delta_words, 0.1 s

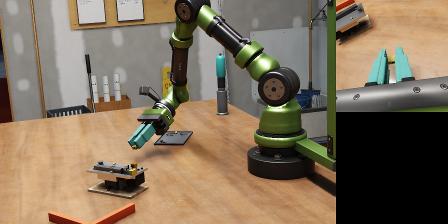R -117 399 1428, -60 48 -64, -67 14 73, 16. Camera 455, -1 22 98, 100 7 0

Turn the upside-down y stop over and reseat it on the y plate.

R left 17 up 16 near 23 tipnear 3 cw 2 tipright 14 close 16
